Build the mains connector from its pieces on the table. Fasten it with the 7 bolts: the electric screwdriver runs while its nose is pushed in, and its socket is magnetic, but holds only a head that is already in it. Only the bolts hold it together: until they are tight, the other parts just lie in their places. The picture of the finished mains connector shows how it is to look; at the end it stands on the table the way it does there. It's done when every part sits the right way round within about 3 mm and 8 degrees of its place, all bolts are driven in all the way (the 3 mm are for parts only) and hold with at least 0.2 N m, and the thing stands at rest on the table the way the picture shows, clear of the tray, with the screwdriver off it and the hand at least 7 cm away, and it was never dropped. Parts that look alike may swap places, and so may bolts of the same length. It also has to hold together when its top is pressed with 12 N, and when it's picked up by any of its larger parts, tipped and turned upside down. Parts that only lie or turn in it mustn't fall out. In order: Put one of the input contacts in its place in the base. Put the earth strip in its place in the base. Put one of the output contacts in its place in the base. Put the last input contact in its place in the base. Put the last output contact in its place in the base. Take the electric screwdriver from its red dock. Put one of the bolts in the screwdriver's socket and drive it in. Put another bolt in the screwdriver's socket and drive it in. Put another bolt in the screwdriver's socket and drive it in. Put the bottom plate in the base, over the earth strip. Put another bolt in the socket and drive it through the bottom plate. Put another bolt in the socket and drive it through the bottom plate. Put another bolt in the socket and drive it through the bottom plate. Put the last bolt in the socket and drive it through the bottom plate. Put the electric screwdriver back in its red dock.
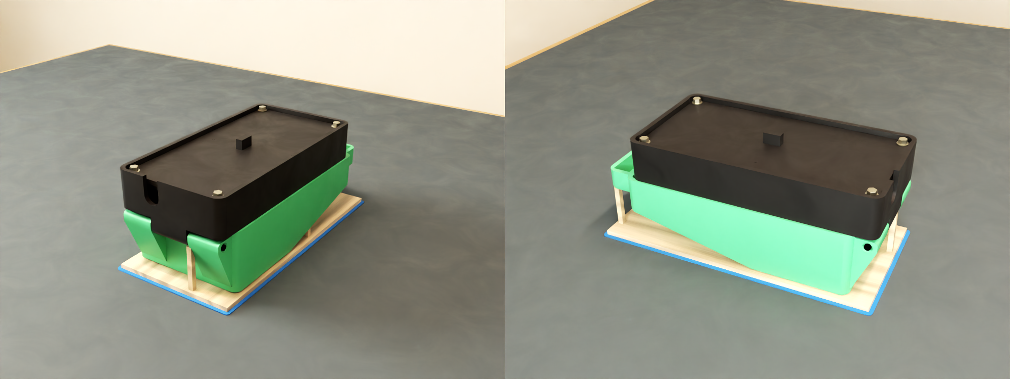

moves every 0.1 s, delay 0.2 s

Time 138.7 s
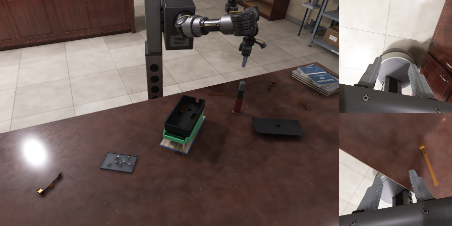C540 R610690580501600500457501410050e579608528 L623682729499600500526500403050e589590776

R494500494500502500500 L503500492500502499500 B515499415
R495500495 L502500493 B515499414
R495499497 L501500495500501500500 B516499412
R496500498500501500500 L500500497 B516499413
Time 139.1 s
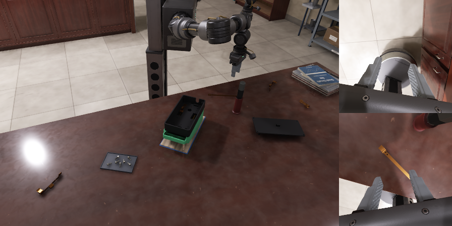C540 R590690554501600500435501424050e547609512 L642682694500600500499500400050e621590748

L500500499 B516499413
R500500500 B515499415
R502499501500499500500 L500499502 B514499418
R504499502 L500499505500499499500 B514499423
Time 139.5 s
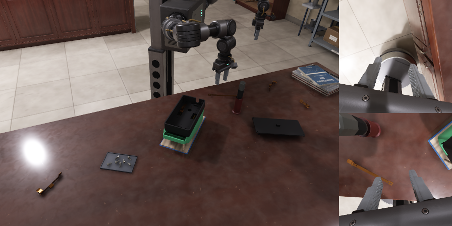C540 R566690536501600500418501443050e514609505 L652682658499600500474500403050e644590716

R507499503500498500500 L500499509 B513499429
R510500503500498500500 L501500511500498500500e499497509 B512499434
R512500503500497500500 L502501513500497500500 B511499441
R513499503500497500500 L502500514500497500500 B510499447
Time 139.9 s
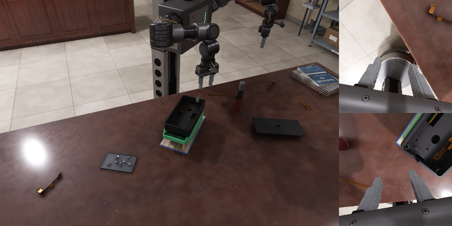C540 R546690526501600500408501460050e489609507 L653682630500600500456500410050e657590688

R515500502500497500500 L503500515500497500500 B508499455
R517500503500497500500 L504500516500497500500 B506499463
R518499503500496500500 L505500518500496500500 B505499471
R519499503500496500500e520493501 L506500519500496500500 B504500480
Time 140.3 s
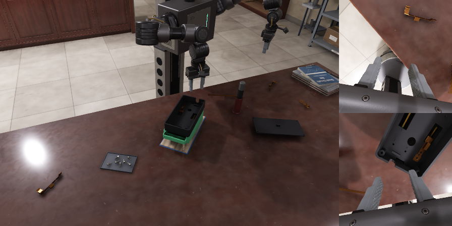C540 R536690521501600500405501469050e477608509 L652682615500600500448500415050e664590672

R520500502500496500500 L506500520500496500500 B502500490
R520500502499496500500 L506500520500496500500
R518499503500496500500 L505499518500496500500
R513499503500497500500 L503499513500497500500
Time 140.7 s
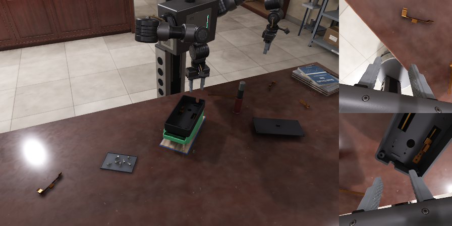C540 R539690521501600500406501467050e480606510 L654682617500600500449500414050e667591673

R507500501500498500500 L502500507
R503500500 L501500503500499500500
hold
R500500500
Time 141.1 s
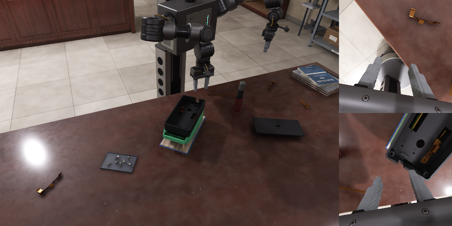C540 R543690522501600500407501464050e485605510 L655682620500600500452500412050e668591677

hold
hold
R500500500
hold
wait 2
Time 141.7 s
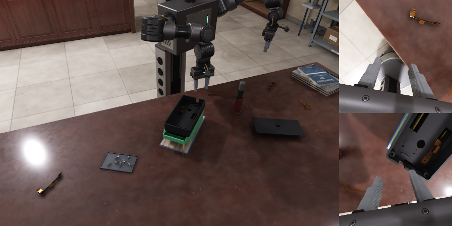C540 R543690522501600500407501464050e485605510 L655682621500600500452500412050e668591678

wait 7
R503502503500499500500
R510505509500496500500e514493502
R519509516500492500500
R528513522500487500500e537495504
R533517527500483500500
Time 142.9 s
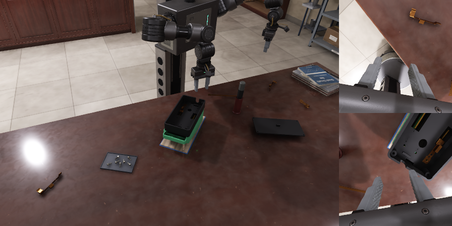C540 R545691524501600500408501461050e490603511 L655682621500600500452500412050e668591677

R535518530500479500500
R535519532500477500500
R533519532500476500500
R534519531500475499500
